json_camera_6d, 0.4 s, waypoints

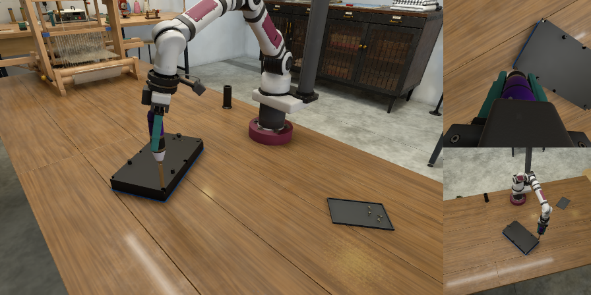R -163 -15 695, -23 84 49, -13 -52 84, 35. Camera 538, 1 -86 -52
{"arm": {"position": [-0.163, -0.015, 0.695], "rotation": [-0.964, -0.129, -0.231, -0.131, -0.523, 0.842], "gripper": 0.035}}

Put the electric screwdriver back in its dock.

{"arm": {"position": [-0.216, -0.107, 0.787], "rotation": [-0.965, -0.261, -0.003, 0.135, -0.511, 0.849], "gripper": 0.000}}
